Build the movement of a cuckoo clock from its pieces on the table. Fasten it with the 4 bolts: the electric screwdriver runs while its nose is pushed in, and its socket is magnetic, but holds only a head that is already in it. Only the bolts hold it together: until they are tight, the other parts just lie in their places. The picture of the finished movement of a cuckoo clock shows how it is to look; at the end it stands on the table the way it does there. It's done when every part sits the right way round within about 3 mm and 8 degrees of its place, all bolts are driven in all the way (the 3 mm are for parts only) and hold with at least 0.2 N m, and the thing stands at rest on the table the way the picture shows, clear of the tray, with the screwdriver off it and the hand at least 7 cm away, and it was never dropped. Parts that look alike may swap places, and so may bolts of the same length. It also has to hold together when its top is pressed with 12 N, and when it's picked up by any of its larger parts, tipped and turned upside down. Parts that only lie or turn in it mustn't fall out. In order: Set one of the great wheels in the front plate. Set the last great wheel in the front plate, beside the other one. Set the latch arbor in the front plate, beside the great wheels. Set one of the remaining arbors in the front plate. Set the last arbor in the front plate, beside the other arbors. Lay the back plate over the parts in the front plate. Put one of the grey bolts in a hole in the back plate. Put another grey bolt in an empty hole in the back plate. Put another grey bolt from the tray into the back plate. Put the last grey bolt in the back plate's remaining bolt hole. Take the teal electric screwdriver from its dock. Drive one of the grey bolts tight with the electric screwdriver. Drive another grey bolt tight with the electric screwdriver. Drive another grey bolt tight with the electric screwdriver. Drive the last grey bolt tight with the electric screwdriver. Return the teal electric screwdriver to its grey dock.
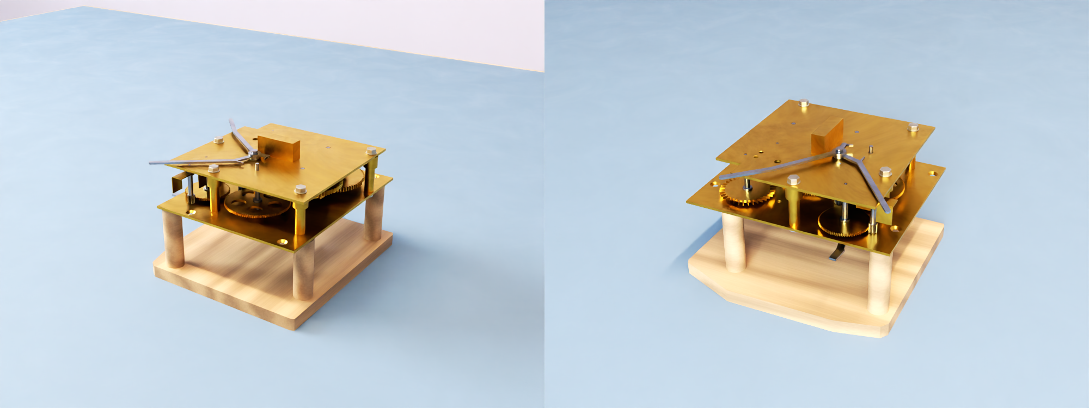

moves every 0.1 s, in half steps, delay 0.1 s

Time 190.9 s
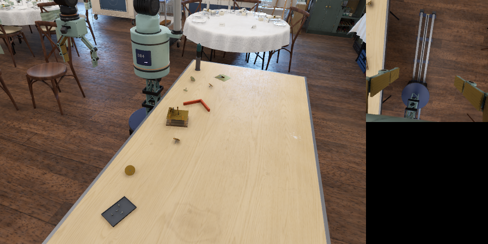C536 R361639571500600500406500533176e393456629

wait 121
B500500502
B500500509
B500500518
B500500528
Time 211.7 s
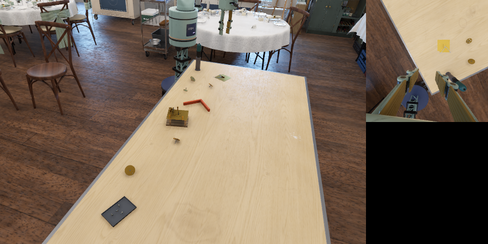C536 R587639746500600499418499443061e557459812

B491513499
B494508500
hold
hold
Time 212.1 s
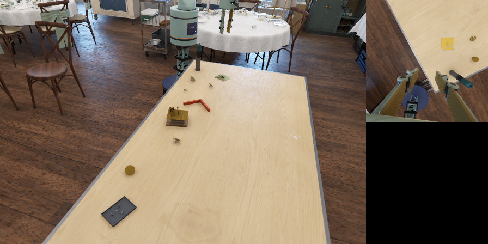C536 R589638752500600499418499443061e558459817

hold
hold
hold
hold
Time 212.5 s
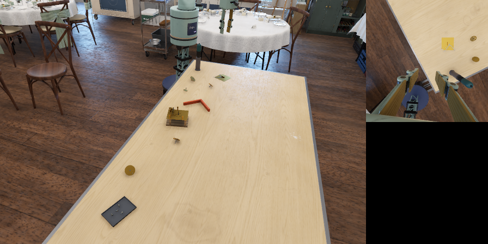C536 R589639752500600499418500443061e558459816

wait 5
R500502500
R500508500
R500518500e500518500
R500530500e498532504
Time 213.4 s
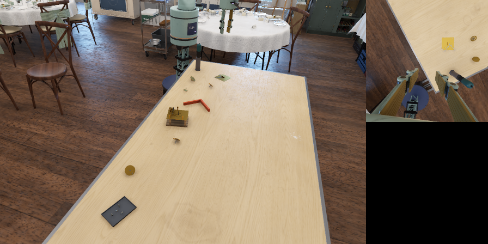C536 R589640752500600500418500443061e559461816

R500540500e498542504
R500548500e498548501
R500556500e498556501
R500562500e500564503
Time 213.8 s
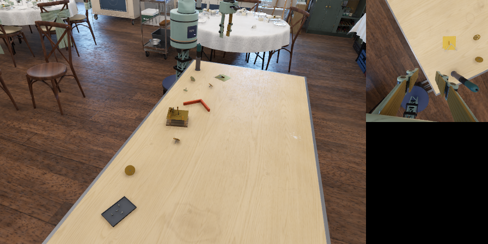C536 R589650752500600500418500443061e559471816

R500566500e497572505
R500572500e493580511
R500572500e491586518
R500570500e489590525
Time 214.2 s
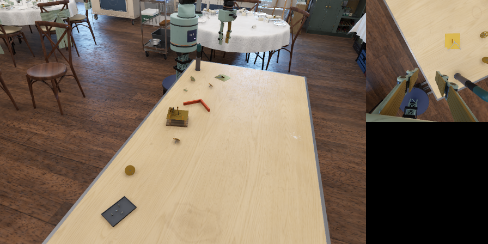C536 R589665752500600500418500443061e560484812

R502566499e484592531
R502562499e481592537
R500554500e479588541
R500546500e478582545
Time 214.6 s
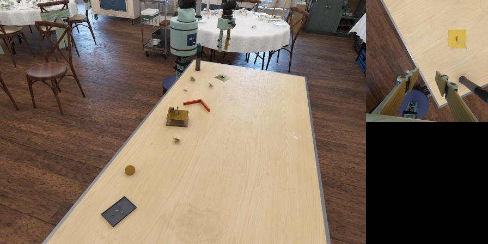C536 R589679752500600499418500443061e561496811

R500536500e476574546
R500526500e478564545
R500514500e478552542
Re483538535
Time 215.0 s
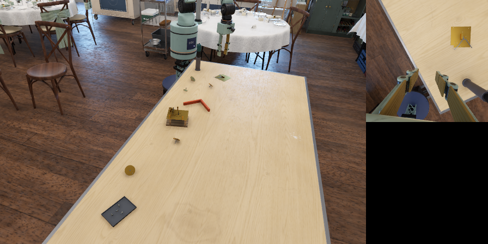C536 R589686752500600499418500443061e560504813

Re486526527
hold
hold
R500502497
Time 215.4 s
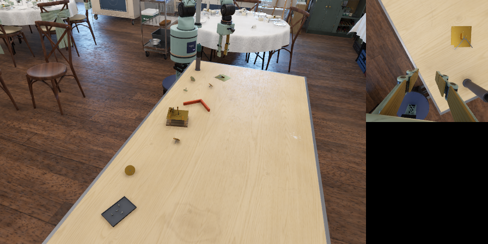C536 R589686752500600499418499443061e558506817

hold
hold
hold
hold
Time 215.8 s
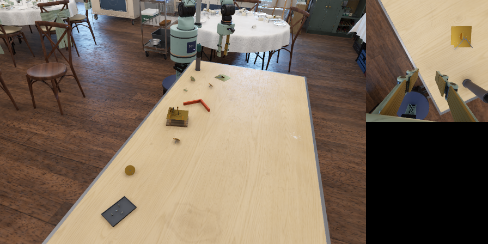C536 R589686752500600499418500443061e559507816

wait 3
R500500497
R501500476499498498500
R500500450499494498500
R502500425499492496500
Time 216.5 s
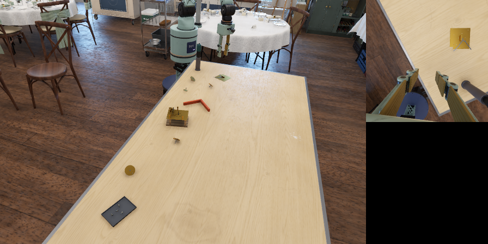C536 R589686746500600499419500441061e558508814

R503500407498490494500
R497502396496486493500
R492504397496484493500
R478502399494482492500
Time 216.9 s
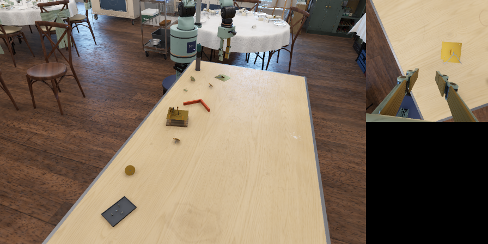C536 R589686725505600500426503433061e555516802

R466502400491482489500
R453502406491480489500
R441502411491480489500
R435500416489480491500
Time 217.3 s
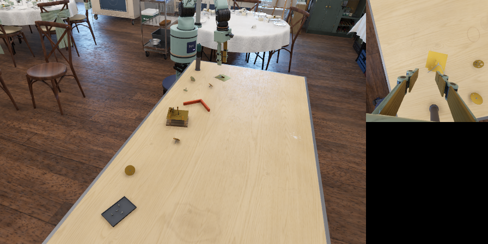C536 R579686705512599498437506423061e546523792

R432498419488480489500
R430500423488480489500
R423504426489480491500
R416504437489482491500
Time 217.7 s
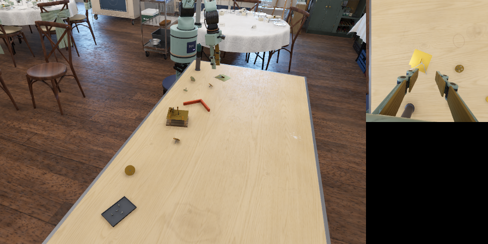C536 R564686688520598495450506413061e533529784

R410506448491484492500
R403508461489484493500
R400512471489484493500
R405512483491488495500
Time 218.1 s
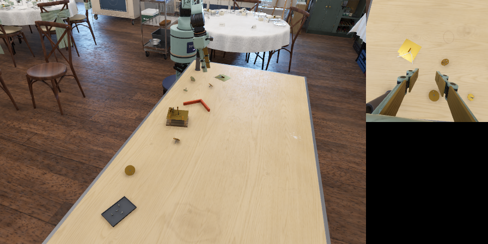C536 R544688679527596493463503407061e518534779

R414512488493492495500
R431508492496494498500
R447504492497496500500
R473502496
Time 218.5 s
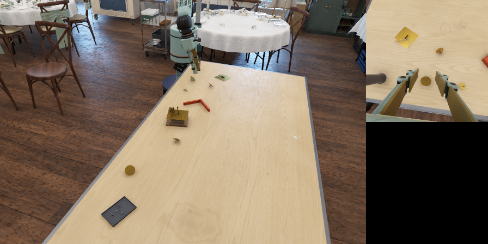C536 R528690677530595491468501405061e508536777

hold
hold
hold
hold
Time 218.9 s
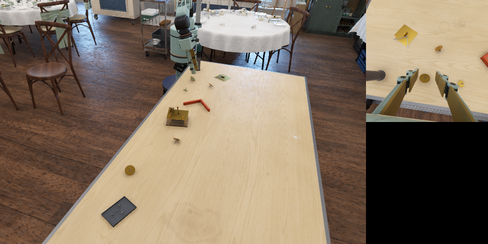C536 R527690676530595491468501405061e507536777

hold
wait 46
R498502501500498500503
R493516504500498500503
R485536510500496500503
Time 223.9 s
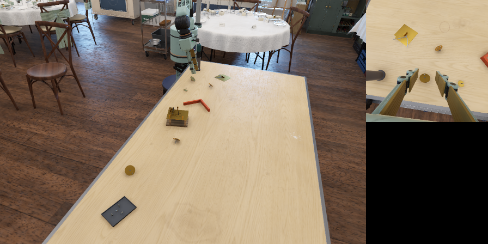C536 R527691677530595491469501405061e507536777

R482556513500494500496
R481564511500492500500
R490558506
R500544500498498501500
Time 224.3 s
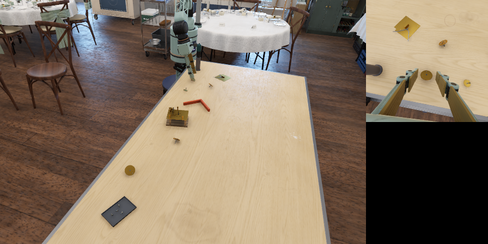C536 R523703679530595493473501404059e504543773

R504524499
hold
R498500501500500500500
hold
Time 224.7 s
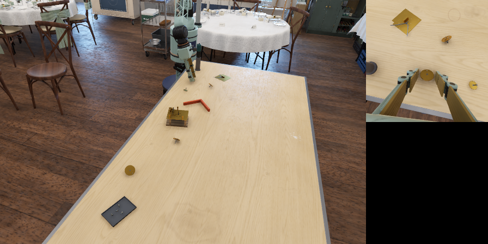C536 R524707679530595492474500404059e505545771

hold
R500500500500500500485
R500500500
hold
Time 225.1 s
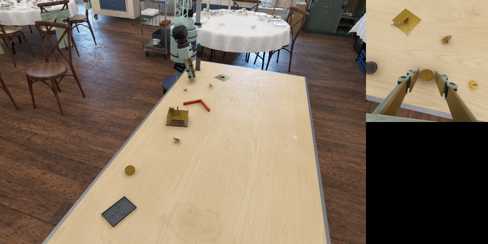C536 R524707679530595493474501403053e504545771

hold
hold
hold
R500500500500500500495
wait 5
R502496499
R503488500502500506500
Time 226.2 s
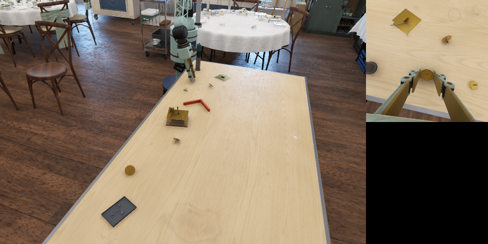C536 R524707679530595493474501404048e505545771

R504482499504500515500
R507486499507500528500
R510492497509500539500
R510498497511500548500
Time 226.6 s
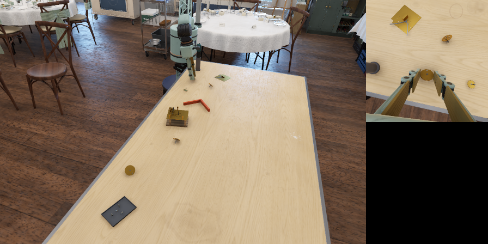C536 R525704679515599497473501404048e513544772

R510498497512498552500
R509502495513498557500
R509502495514500561500
R510502494514500564500
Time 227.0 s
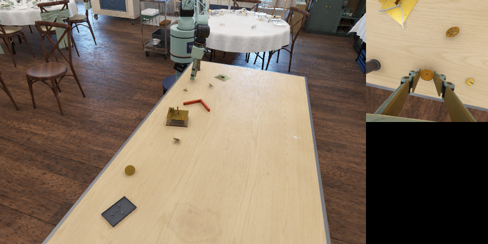C536 R526704678478597508473502404048e533553767

R512502495513498562500
R512502495512498558500
R510502497511498554500
R510506497510498544500
